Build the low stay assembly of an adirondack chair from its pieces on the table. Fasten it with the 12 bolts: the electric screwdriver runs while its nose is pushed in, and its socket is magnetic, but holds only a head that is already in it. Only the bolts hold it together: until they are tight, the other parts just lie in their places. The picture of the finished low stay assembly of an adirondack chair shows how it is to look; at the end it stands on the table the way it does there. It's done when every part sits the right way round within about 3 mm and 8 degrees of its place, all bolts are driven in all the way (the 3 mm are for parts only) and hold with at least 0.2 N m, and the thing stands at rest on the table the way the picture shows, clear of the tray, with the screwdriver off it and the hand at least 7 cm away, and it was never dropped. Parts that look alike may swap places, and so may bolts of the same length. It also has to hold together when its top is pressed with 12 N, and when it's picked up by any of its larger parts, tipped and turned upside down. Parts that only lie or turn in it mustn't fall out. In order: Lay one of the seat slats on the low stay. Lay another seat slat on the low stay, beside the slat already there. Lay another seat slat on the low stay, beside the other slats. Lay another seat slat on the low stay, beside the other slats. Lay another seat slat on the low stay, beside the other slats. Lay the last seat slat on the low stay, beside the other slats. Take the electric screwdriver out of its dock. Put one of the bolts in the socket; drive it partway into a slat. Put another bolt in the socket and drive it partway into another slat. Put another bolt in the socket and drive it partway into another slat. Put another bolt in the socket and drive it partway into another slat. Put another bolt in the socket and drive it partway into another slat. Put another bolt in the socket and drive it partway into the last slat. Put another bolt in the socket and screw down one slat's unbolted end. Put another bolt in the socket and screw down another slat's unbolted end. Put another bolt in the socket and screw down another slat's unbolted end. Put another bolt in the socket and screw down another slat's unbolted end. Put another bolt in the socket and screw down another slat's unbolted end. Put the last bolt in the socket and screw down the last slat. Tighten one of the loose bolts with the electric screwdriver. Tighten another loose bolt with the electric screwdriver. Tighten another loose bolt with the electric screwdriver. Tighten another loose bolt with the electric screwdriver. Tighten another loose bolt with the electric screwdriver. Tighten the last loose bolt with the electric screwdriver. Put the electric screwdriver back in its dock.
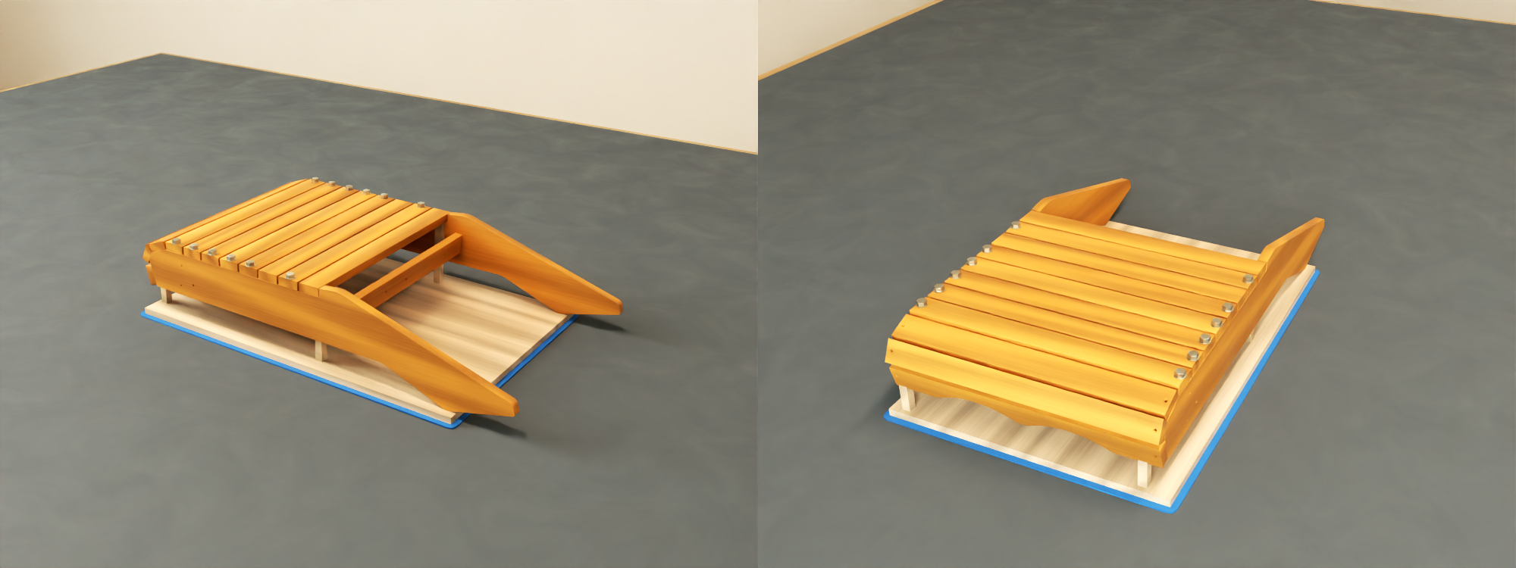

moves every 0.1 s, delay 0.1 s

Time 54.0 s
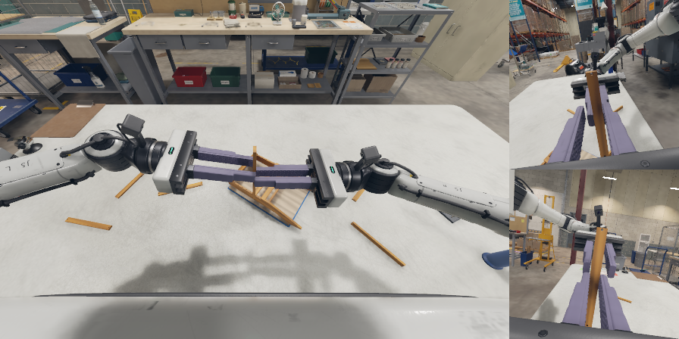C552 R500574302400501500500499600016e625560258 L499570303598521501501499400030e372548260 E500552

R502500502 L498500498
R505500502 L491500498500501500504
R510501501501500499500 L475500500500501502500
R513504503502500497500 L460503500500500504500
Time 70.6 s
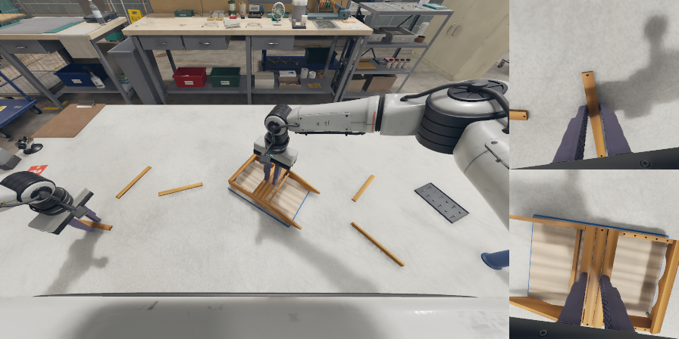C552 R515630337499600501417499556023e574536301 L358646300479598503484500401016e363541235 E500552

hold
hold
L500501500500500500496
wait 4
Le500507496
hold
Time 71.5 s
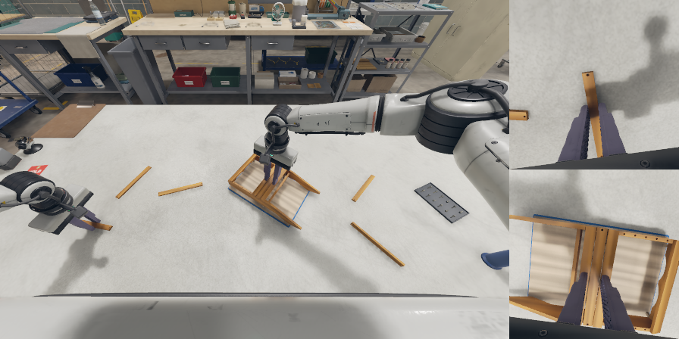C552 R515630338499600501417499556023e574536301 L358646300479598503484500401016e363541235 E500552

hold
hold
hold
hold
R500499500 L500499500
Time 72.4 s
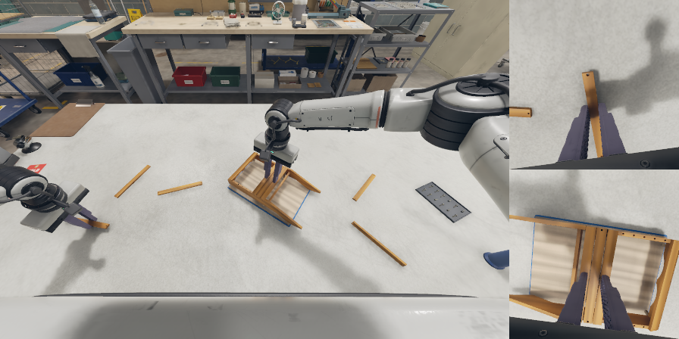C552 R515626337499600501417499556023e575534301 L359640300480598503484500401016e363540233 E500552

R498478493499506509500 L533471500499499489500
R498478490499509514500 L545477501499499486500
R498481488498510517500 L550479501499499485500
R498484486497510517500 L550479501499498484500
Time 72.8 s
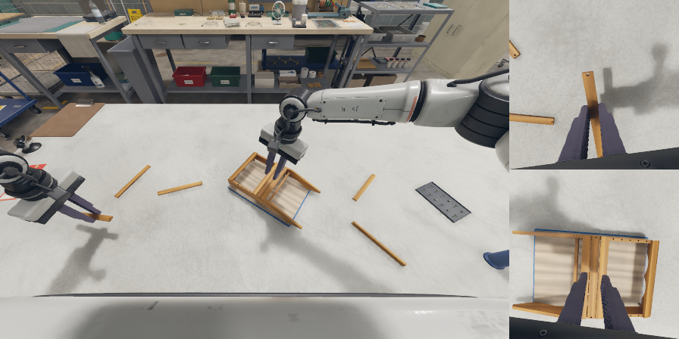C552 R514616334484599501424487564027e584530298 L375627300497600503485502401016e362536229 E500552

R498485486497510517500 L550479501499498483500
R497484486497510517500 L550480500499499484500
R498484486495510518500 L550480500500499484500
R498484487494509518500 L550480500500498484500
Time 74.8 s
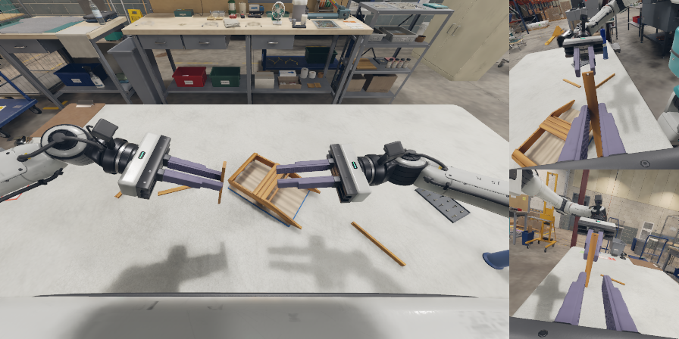C552 R513577304400510501500494600027e630551253 L483578302592539500499501400016e368550248 E500552

R484493495496500507500 L535481500499499488500
R484497498499500502500 L526486500499500490500
R487499499 L518490500499500493500
R492500500 L511494500499500496500
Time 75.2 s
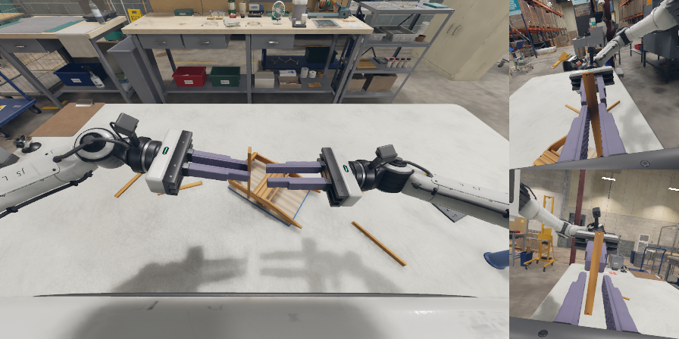C552 R506573302400500500500500600027e628556255 L497570302597523500500500400016e372555256 E500552

R496500500 L506497500500500498500
R498500500 L503498500
hold
hold
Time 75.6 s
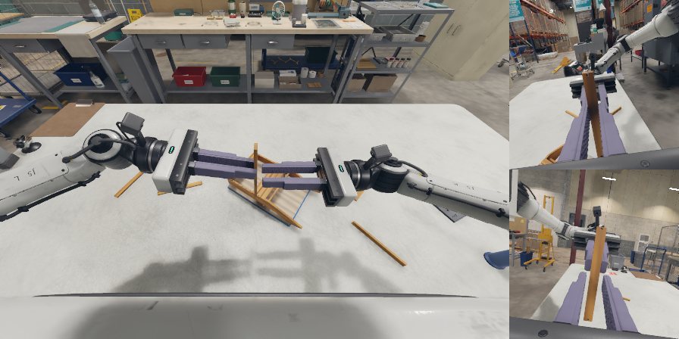C552 R505573302400500500500499600027e627557256 L500568302598521500500499400016e374557258 E500552

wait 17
R498499500
R496499500
R495499500
R495499500
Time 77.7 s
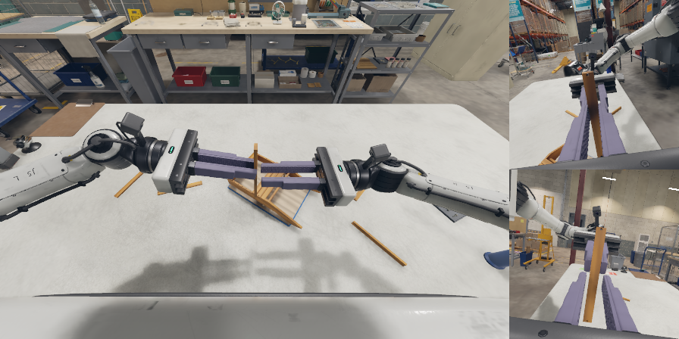C552 R504573302400500500500499600027e627557257 L500569302598521500500499400016e374557258 E500552

R495499499
R495500499
R496501500
R497500500
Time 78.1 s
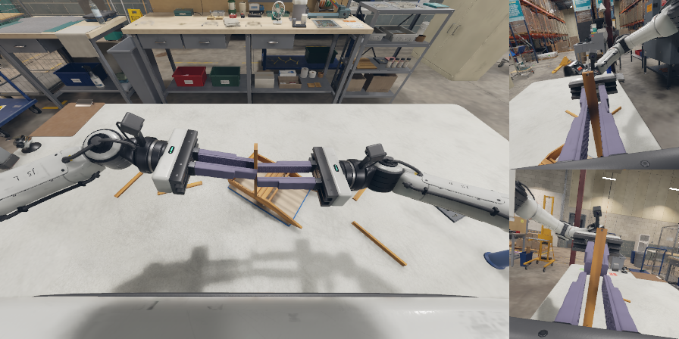C552 R501573302400500500500499600027e626557258 L500569302598521500500499400016e374557258 E500552

R498500500
hold
hold
R499500500
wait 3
R499500500500500500486
hold
hold
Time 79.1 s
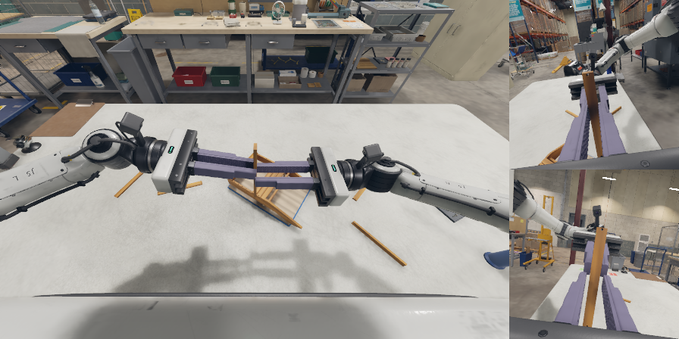C552 R501573302400500500500499600027e626558258 L500569302598521500500499400016e374557258 E500552

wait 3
R499500500500500500496
hold
hold
Re492535483
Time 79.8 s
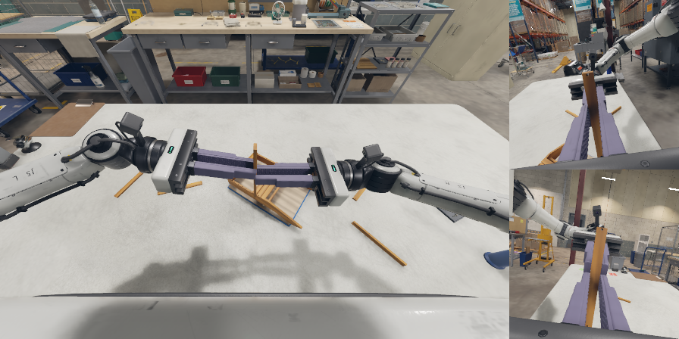C552 R501573302400500501501499600016e626558258 L500569302598521500500499400016e374557258 E500552

hold
R500500500 L502501500
hold
hold
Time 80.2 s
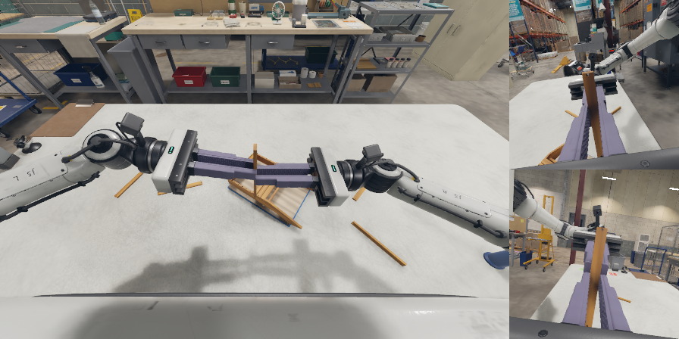C552 R501573302400500500500499600016e624567254 L500569302598521499500499400016e374557258 E500552

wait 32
L501500500500500500514
hold
hold
hold
hold
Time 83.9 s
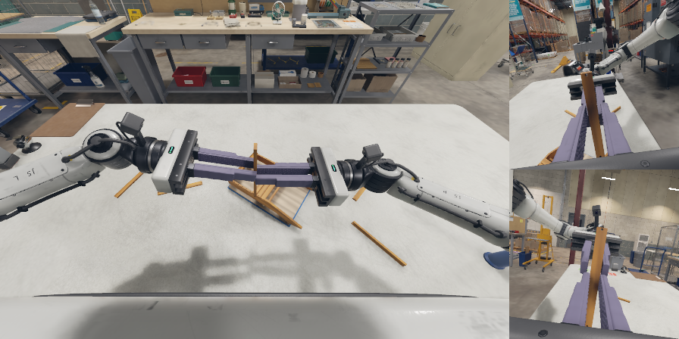C552 R501573303400500501501499600016e624567254 L500569301598521499499499400029e374557258 E500552

hold
hold
R501500498 L497500502
R504501498 L491500503500499500505
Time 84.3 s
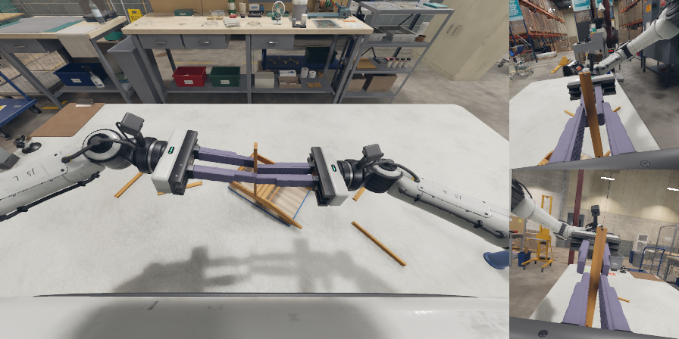C552 R501573302400500501501499600016e624567254 L499569302598521499499499400030e374557257 E500552

R510504504502500496500 L477503504500499503500
R513509508505500491500 L465508507499499508500
R508516513509499486500 L464518511497499513500
R502521518511498481500 L469526515496499516500
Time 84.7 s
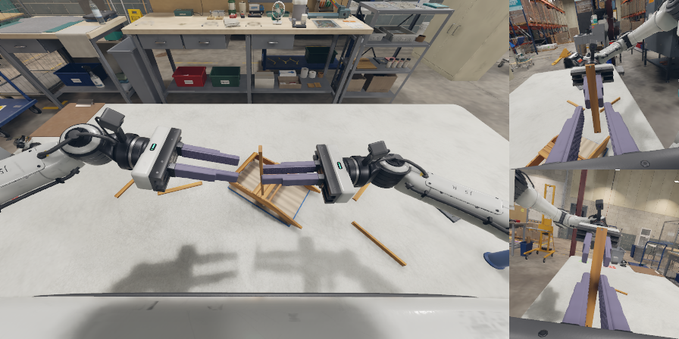C552 R505576305400509501500494600016e625564254 L488571304596529500501498400034e370553253 E500552

R500523520512497479500 L472530517496499517500
R500523520512496479500 L472531517497499518500
R500523519512495479500 L472530515497498519500
R501523520512495478500 L471530515497497519500
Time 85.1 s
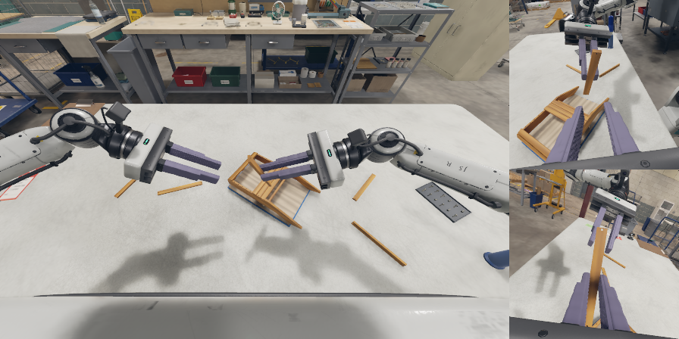C552 R504586313408539499490477597016e623557263 L476584311585553500504493400034e370550254 E500552

R502522520511494478500 L470530516497497518500
R503522520511493479500 L469530517497498518500
R503522520510492479500 L469529517498497518500
R502521520509492479500 L470529516498497518500e506495513
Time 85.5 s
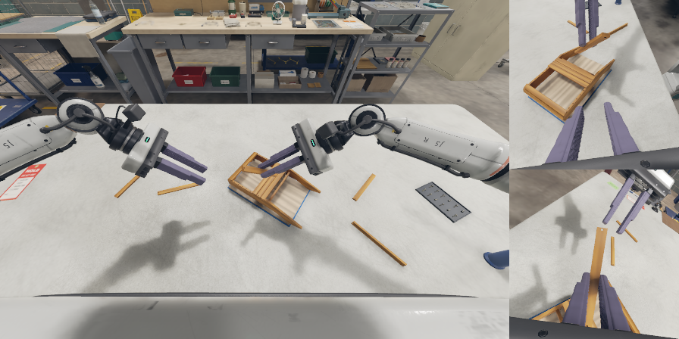C552 R505596322425566500470467590016e616551276 L462598318567574499510490401034e372548258 E500552

R503520520509491479500 L470528516498497519500
R504520519508490479500 L471528516498497519500
R504520519507489479500 L470528516498496518500
R503520519507489478500 L469528516499496518500
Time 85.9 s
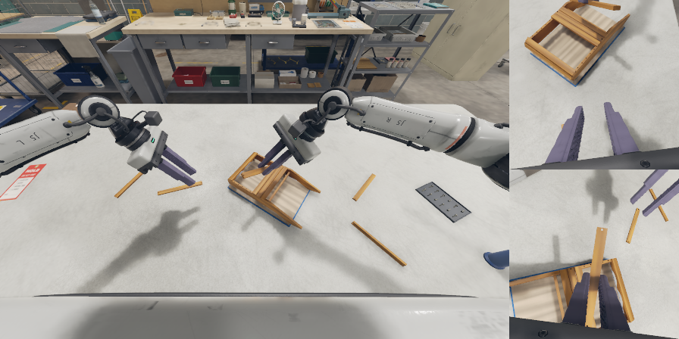C552 R506606332453589500444471578016e599544291 L447612326541591499519490402034e376547266 E500552

R503520519506489478500 L470527516499496518500
R503519519504488479500 L470527516499496518500
R504520520503487480500 L469527517500496519500
R504521519503488480500 L470527516500497518500
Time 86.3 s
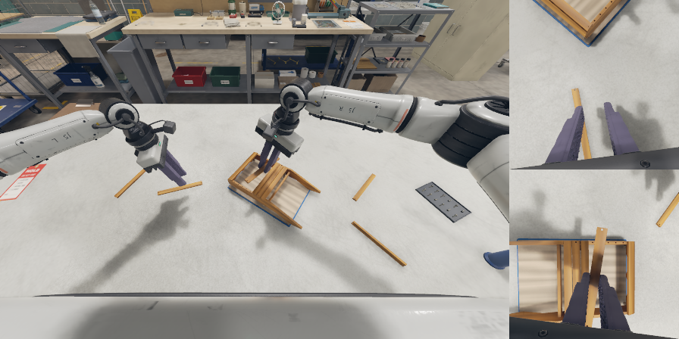C552 R507614339480598500426485565016e585541298 L435623333519598499526494404034e380548271 E500552

R502520513502492485500 L477528512500498513500
R501520507501495492500 L486528507501498509500
R501517503 L494523503
R500512501 L499515501
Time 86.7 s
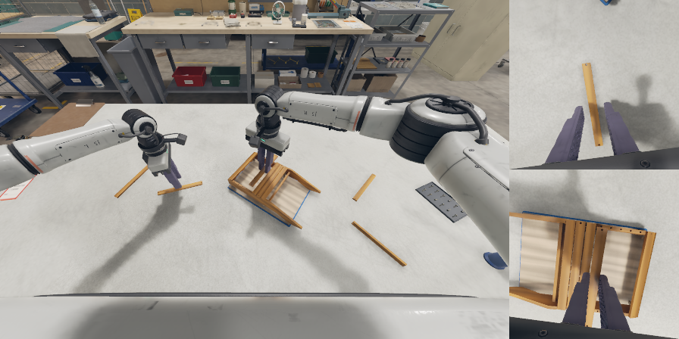C552 R509623344499600501417499556016e569542301 L427635337501600499530499405034e385551277 E500552

R500507500500500500500 L499510500
R500504499 L500506500500500500500
hold
L501500500
